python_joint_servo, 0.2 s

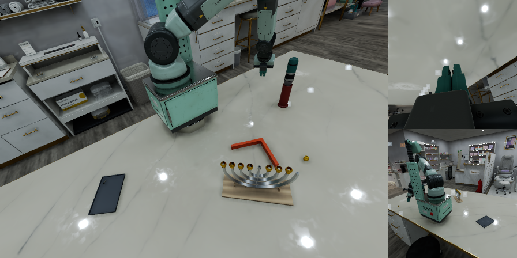R joints -63 57 24 108 44 2 82, 11 498 830, -27 35 -90, -79 -61 0, 6. Camera 637 -253 1330, -67 29 -68, 51 84 -15
arm.servo_j([-1.094, 0.994, 0.412, 1.881, 0.772, 0.034, 1.432])
arm.gripper.move(0.006)

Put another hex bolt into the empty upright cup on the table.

arm.servo_j([-1.201, 1.053, 0.374, 1.727, 0.763, 0.126, 1.432])
arm.gripper.move(0.004)
